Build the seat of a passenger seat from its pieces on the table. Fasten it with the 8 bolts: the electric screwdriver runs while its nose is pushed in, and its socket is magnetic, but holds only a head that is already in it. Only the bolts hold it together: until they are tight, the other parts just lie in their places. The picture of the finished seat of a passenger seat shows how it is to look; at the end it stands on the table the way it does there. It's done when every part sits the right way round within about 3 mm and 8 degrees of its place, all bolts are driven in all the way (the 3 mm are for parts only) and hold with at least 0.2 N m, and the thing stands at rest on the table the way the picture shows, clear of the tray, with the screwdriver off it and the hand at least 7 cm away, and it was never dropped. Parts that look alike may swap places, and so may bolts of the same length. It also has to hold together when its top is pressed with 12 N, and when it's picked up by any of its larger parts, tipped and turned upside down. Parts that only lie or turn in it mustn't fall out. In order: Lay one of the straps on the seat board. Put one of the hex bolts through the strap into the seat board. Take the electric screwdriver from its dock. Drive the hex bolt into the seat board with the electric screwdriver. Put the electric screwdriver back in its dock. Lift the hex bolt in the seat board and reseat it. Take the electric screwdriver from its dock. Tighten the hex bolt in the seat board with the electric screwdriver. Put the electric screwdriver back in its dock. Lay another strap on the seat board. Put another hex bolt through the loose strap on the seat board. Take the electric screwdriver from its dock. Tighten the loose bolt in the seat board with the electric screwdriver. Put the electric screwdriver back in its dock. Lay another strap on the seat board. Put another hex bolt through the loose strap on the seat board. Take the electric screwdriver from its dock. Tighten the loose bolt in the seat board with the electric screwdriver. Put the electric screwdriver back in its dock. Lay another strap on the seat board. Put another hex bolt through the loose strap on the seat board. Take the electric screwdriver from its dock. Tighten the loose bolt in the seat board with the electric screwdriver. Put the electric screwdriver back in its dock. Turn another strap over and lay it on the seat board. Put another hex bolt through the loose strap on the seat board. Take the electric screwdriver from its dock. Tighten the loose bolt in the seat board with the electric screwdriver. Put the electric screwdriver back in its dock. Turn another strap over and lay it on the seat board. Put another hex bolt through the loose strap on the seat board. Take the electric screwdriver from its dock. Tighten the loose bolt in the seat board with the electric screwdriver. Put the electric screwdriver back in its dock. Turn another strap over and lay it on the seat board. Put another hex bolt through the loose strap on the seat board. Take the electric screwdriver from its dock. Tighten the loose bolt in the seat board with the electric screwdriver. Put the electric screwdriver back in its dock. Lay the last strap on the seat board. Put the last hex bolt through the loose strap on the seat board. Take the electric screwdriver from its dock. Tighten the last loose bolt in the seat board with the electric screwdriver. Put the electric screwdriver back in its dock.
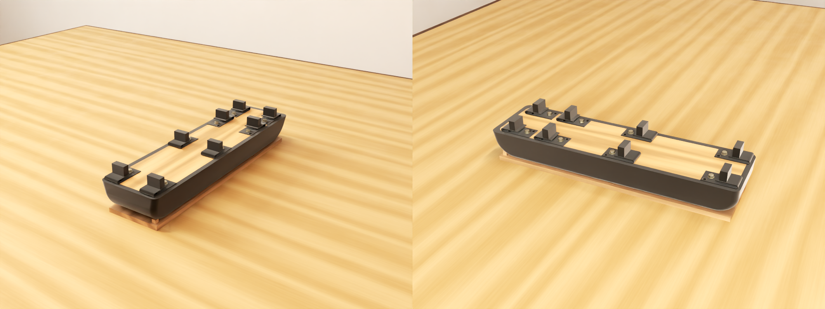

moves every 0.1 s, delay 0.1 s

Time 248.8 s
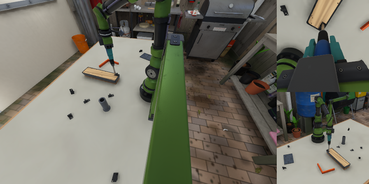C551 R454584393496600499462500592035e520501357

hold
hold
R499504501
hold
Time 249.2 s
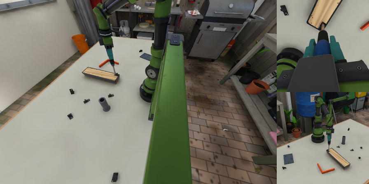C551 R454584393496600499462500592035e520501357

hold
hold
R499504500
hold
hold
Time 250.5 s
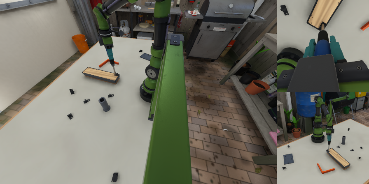C551 R454584393497600498462500592035e520501357

hold
R499506501
hold
hold
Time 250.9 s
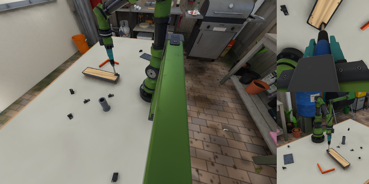C551 R454584393497600498462500592035e520501357

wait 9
R500506500
R501506498502500504500
R503506497504500505500
R505506495505500507500
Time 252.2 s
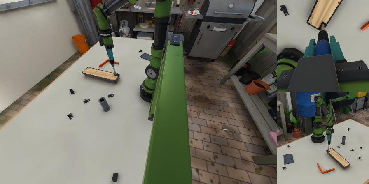C551 R455584393495600499462499592035e521501356

R507507494505500508500
R507507494505500508500
R507507494505499508500e517502482
R507506494505499508500
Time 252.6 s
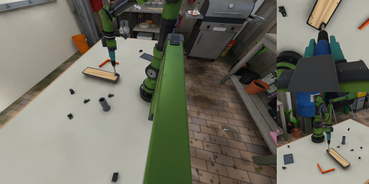C551 R458584390487599506463490592035e529502350

R507506495505500507500
R506505495504500505500
R506505496502500504500
hold
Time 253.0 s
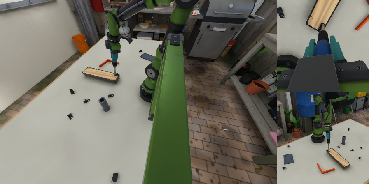C551 R461585388477597513463479591035e536503343

hold
hold
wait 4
R500503499
R498502501498500498500
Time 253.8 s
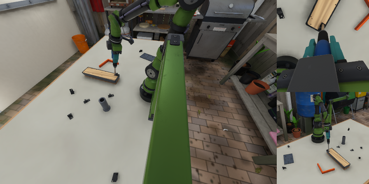C551 R462585388475596514464477590035e538504342

R496502503497500496500
R495502504496500495500
R494502505496500494500
R493502505495500494500
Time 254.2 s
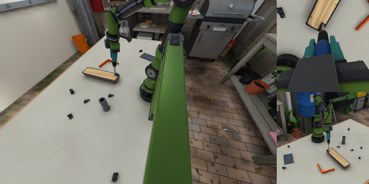C551 R460584389481598510463483591035e534503345

R493502505496500495500
R493501505496500495500
R492501506496500495500
R493502505496500495500
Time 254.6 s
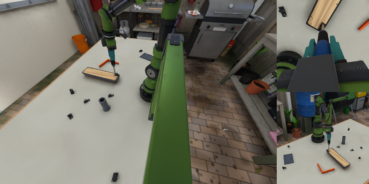C551 R456584392489599504462492592035e527501351

R494502504497501496500
R496502503498500497500
R498502502
hold
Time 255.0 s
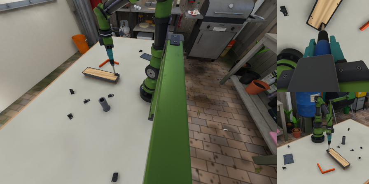C551 R454584393495600499461499592035e521501356

R500502501
hold
hold
hold
